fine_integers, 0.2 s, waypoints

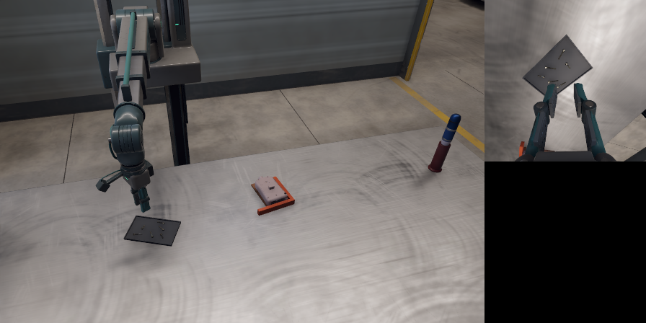R 728 -63 109, -1 1 -100, -90 -44 0, 26. Base. Camera 1572 5 888, -76 21 -62, 26 97 1
72782,-6346,10883,-26653,16583,167,2573,0,0,0

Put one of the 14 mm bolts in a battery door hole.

73019,-6708,10325,-28016,14143,94,2575,0,21,0
